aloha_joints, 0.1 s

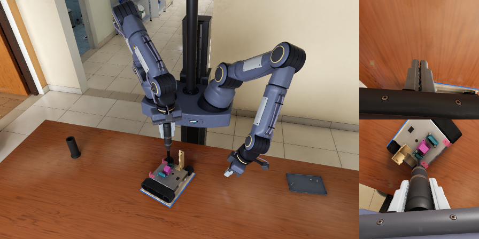R joints -33 36 1 98 -20 58 16, 415 0 233, 0 0 -100, 50 -87 0, 32. L joints 31 42 11 105 -10 39 -114, 412 256 61, -7 -39 -92, 99 -17 0, 2. Torso joints 535. Base. Camera 1143 244 915, -76 -20 -62, -24 97 -1
[0.537, 0.735, 0.190, 1.828, -0.168, 0.673, -1.987, 0.02, -0.577, 0.632, 0.010, 1.714, -0.350, 1.020, 0.283, 0.29, 0.535, 0.000, 0.000, 0.000]

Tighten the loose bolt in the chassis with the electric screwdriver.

[0.536, 0.736, 0.190, 1.827, -0.168, 0.673, -1.987, 0.00, -0.575, 0.638, 0.010, 1.714, -0.350, 1.013, 0.282, 0.00, 0.535, 0.000, 0.000, 0.000]
